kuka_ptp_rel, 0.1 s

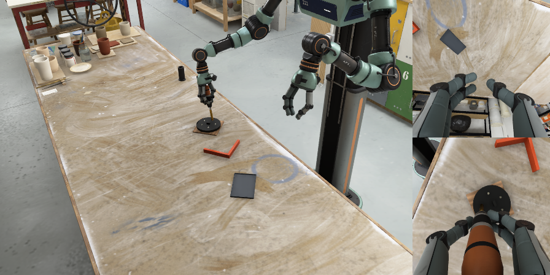R joints 18 20 58 38 -81 -39, 489 -332 123, 1 33 -94, 91 39 14, 22, tips 0 -20 146, 12 18 146, -12 19 146. L joints 11 31 120 26 -107 -67, 500 360 407, 36 10 -93, -18 98 4, 17, tips 0 18 146, 12 -16 146, -12 -16 146. Torso joints 932. Base. Camera 1249 1255 1108, -34 -75 -57, -89 45 -6

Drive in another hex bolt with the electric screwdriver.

R: PTP_REL {A1 0.88, A2 0.54, A3 -2.37, A4 1.98, A5 0.26, A6 -1.78}
R: GRIP(7.3)
L: PTP_REL {A1 -0.04, A2 0.05, A3 0.05, A4 0.05, A5 0.01, A6 0.05}
L: GRIP(17.1)
